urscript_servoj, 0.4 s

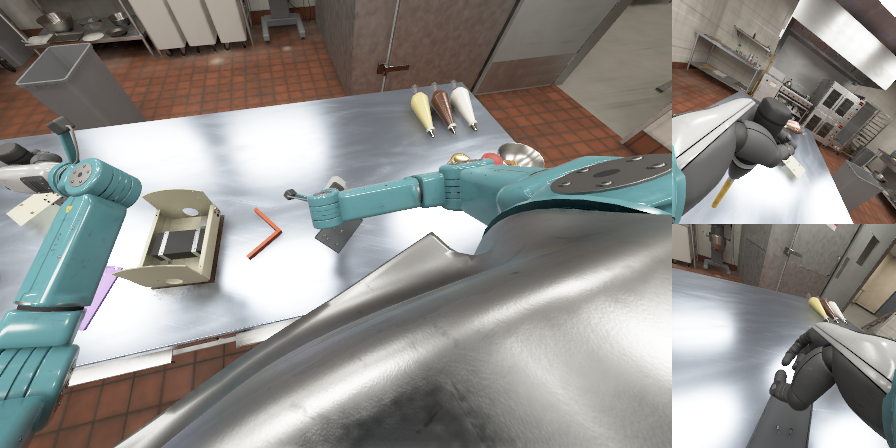R joints 39 38 -73 110 -1 -101 135, 452 -234 110, 36 6 -93, 42 -90 11, 2, tips 18 34 107, 18 59 108, 7 43 74. L joints 52 16 -46 76 -37 -81 155, 695 265 344, 97 6 -24, 5 -100 -6, 0, tips 15 -44 122, 21 -47 125, 5 -41 121. Torso joints 379. Base. Head -33 60. Camera 101 -36 658, 41 -27 -87, -55 -84 0
servoj([0.6873, 0.6676, -1.2745, 1.9277, -0.0089, -1.7696, 2.3604]) # right
rq_move(248) # right
set_thumb([0.018, 0.034, 0.107]) # right
set_index([0.018, 0.059, 0.108]) # right
set_middle([0.007, 0.043, 0.074]) # right
servoj([0.9001, 0.2799, -0.8001, 1.3253, -0.6455, -1.4185, 2.7099]) # left
rq_move(255) # left
set_thumb([0.015, -0.044, 0.122]) # left
set_index([0.021, -0.047, 0.125]) # left
set_middle([0.005, -0.041, 0.121]) # left
set_torso([0.379])
set_base([0.000, 0.000, 0.0000])
set_head([-0.5811, 1.0511])

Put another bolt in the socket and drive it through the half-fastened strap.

servoj([0.4265, 0.4769, -1.1382, 1.8328, -0.2050, -1.9718, 2.7068]) # right
set_index([0.018, 0.059, 0.107]) # right
set_middle([0.006, 0.043, 0.074]) # right
servoj([0.8991, 0.2801, -0.7991, 1.3287, -0.6420, -1.4210, 2.7039]) # left
set_thumb([0.028, -0.074, 0.105]) # left
set_index([0.017, -0.013, 0.101]) # left
set_middle([0.005, -0.035, 0.117]) # left
set_torso([0.380])
set_head([-0.5788, 1.0504])
